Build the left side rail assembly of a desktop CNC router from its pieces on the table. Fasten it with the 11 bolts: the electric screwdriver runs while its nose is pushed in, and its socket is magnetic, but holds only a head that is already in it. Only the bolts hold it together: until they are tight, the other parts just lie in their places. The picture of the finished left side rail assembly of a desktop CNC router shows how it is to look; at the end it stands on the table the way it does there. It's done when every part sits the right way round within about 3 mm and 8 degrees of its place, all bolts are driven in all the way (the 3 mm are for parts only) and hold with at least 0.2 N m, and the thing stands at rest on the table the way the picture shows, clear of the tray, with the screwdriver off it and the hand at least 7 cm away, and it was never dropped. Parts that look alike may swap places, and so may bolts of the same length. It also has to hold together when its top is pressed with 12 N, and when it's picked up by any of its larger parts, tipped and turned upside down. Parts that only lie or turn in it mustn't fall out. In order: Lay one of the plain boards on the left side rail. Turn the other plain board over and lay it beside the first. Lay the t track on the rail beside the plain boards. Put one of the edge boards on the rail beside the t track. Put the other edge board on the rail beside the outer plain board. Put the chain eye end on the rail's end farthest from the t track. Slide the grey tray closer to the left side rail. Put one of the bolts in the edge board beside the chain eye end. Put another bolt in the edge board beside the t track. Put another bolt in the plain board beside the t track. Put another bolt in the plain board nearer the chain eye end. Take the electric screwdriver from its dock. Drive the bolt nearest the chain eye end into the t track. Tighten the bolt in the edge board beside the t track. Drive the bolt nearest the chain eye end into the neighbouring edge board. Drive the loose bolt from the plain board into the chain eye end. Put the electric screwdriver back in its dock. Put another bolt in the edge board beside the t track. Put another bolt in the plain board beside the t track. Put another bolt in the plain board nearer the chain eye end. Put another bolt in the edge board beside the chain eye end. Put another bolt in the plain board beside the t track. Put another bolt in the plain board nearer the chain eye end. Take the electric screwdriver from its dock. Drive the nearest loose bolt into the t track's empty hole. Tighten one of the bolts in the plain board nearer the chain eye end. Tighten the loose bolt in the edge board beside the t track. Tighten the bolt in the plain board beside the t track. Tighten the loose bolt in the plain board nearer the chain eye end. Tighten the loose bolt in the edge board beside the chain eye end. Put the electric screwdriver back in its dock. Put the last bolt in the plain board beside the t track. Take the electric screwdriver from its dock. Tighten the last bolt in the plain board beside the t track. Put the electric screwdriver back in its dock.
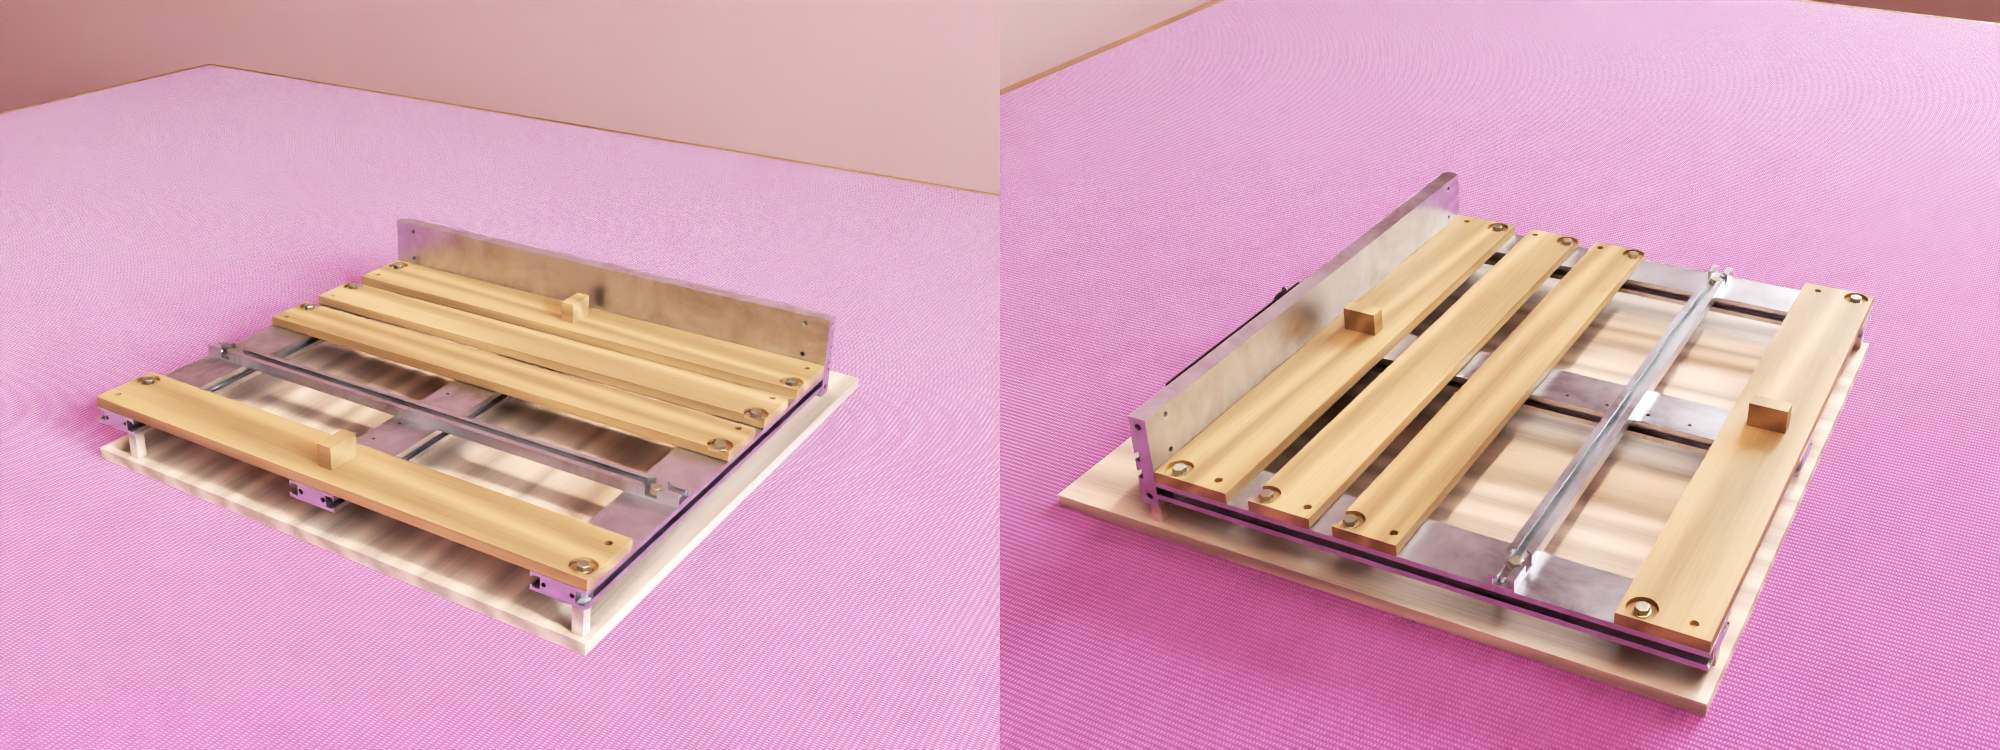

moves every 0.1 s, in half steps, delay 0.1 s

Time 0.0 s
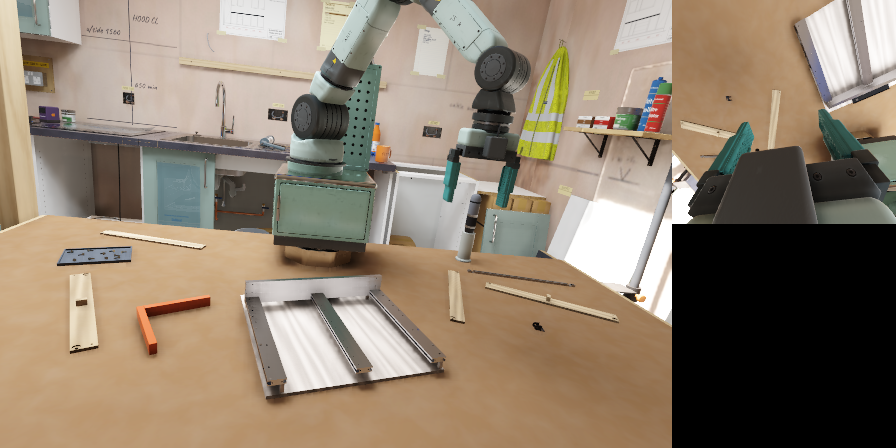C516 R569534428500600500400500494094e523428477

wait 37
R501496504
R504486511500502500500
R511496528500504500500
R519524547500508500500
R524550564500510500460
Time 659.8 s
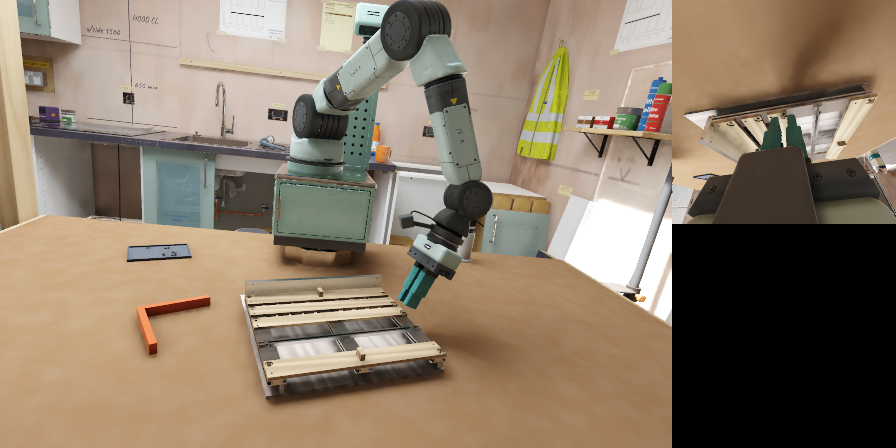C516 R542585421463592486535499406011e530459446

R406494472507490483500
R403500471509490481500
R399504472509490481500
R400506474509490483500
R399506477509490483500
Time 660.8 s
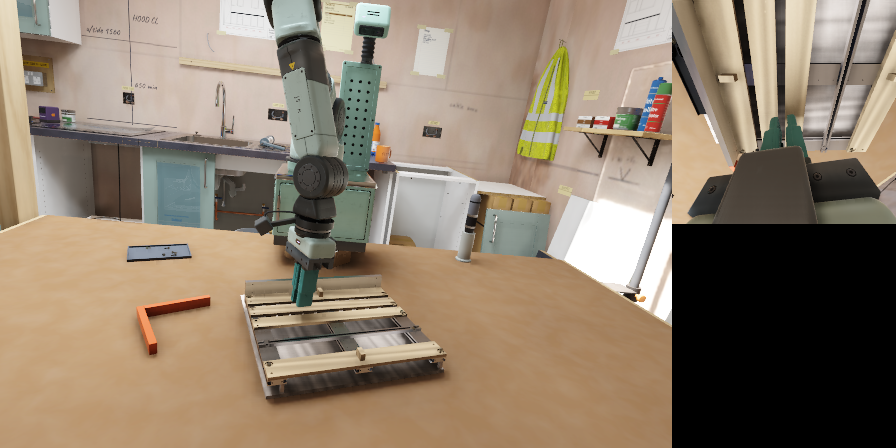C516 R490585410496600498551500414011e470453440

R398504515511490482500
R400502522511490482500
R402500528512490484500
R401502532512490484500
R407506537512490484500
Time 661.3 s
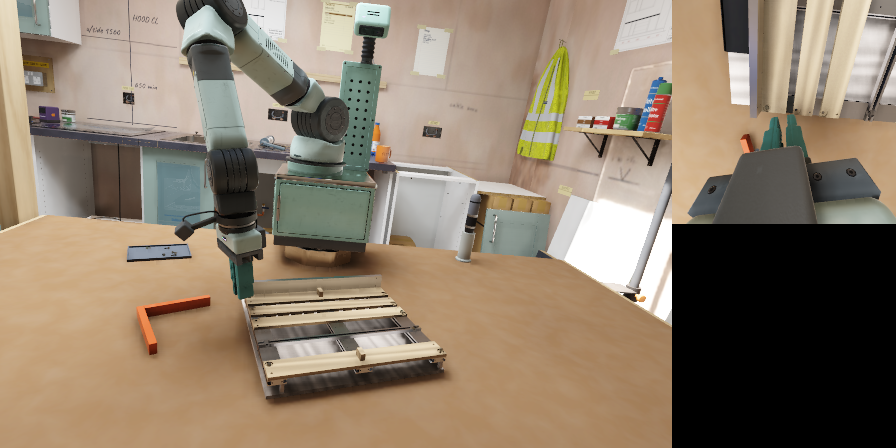C516 R463586415512599509559501419011e434463454

R407504545512490486500
R409502551512490486500
R410500555512490486500e442538564
R412502561514488485500
R411502565514488485500
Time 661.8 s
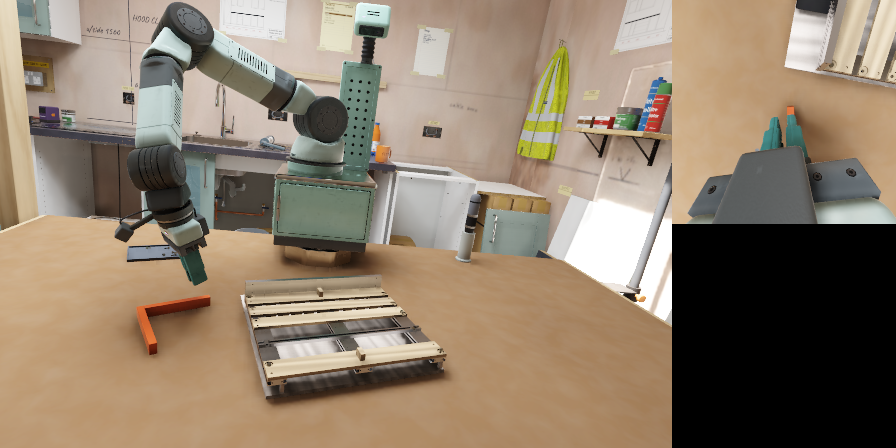C516 R438587427524595522566500425011e414473471

R418502567514490485500
R424502572514490485500
R425502577515490487500
R429502582517490486500
R430502586517490486500
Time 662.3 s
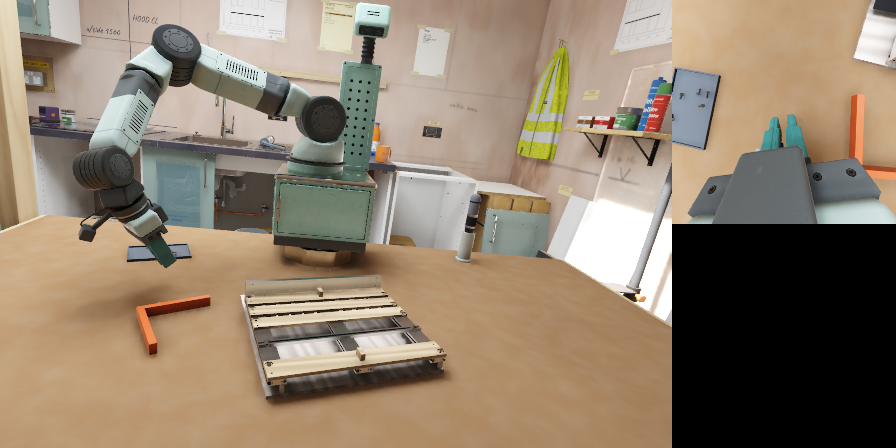C516 R416587446534587537573500432011e406480483

R437502586515490487500
R440500590515490489500
R446498590515490489500
R445500592515488489500
R447504585515490489500e484540543
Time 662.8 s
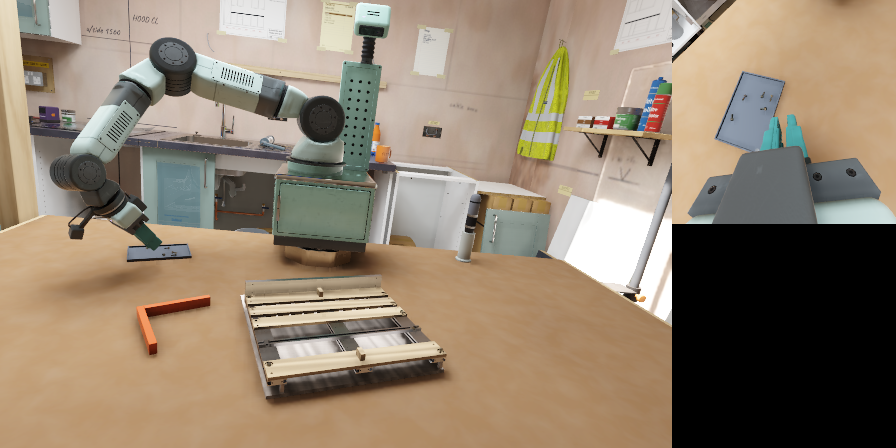C516 R399587470540576552579500439011e402486492

R452506575514492491500e478564565
R463510564513492494500e481572573
R472510551509494495500e488572564
R481514533507496496500e495562545
R489516518e499546523
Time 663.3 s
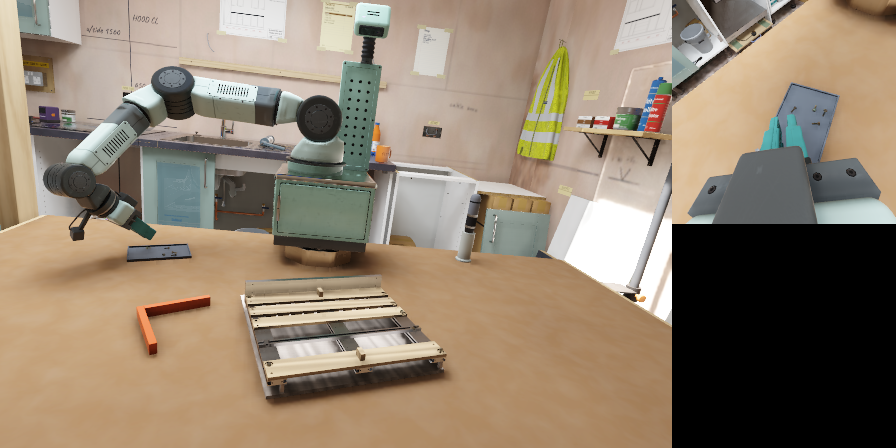C516 R387589489542566563583500445011e397501508

R496512507
hold
hold
hold
hold
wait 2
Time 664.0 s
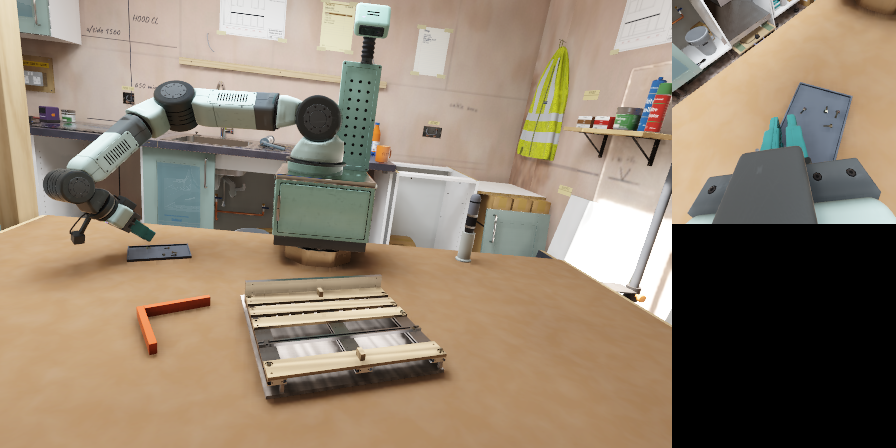C516 R386591492542564564584500446011e397507511

hold
R501506498
R503516495
R503524497e501524498
R500524500
R500518500e501522502
hold
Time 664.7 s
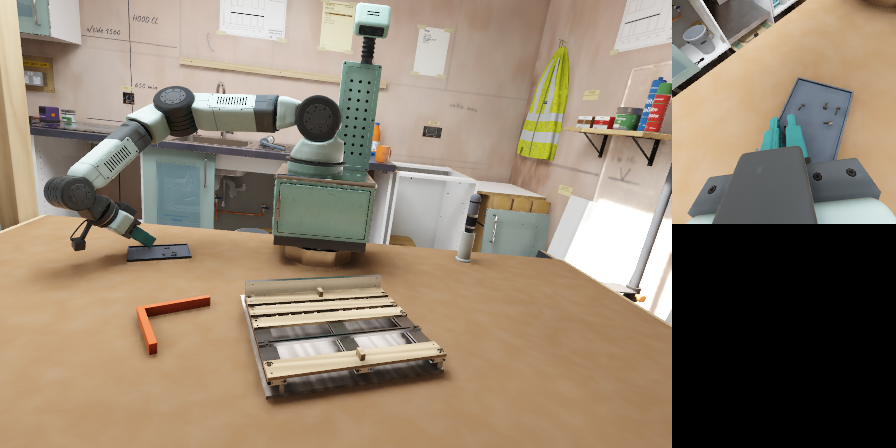C516 R386595491542564564584500445011e397511510

R500502500
hold
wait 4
R500502500
hold
hold
